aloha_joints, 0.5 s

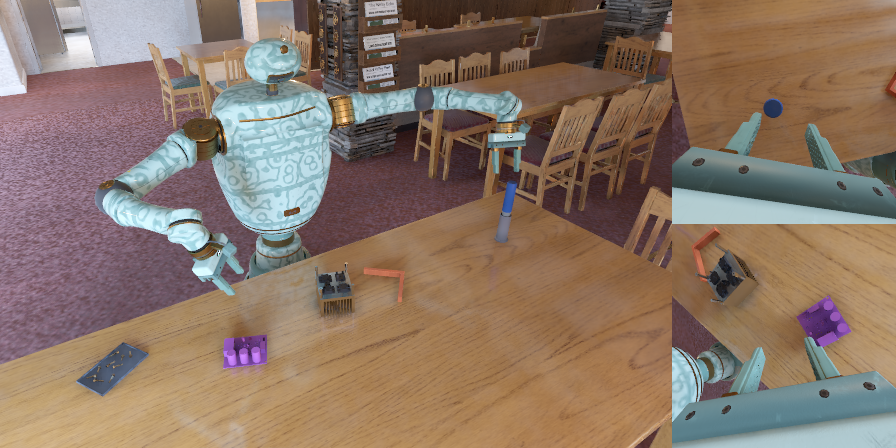R joints 69 66 -61 99 131 -98 13, 473 -310 206, 0 42 -91, 71 -64 -29, 56. L joints 117 81 -108 58 134 -94 -19, 458 661 271, 31 -13 -94, -38 -93 0, 62. Torso joints 319. Base. Camera 1409 -540 930, -74 42 -52, 50 86 -2
[2.042, 1.421, -1.884, 1.020, 2.344, -1.640, -0.328, 0.56, 1.199, 1.151, -1.057, 1.726, 2.287, -1.714, 0.231, 0.51, 0.319, 0.000, 0.000, 0.000]

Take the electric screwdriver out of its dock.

[2.025, 1.385, -1.875, 0.908, 2.365, -1.652, -0.356, 0.56, 1.198, 1.151, -1.058, 1.726, 2.286, -1.714, 0.232, 0.51, 0.319, 0.000, 0.000, 0.000]
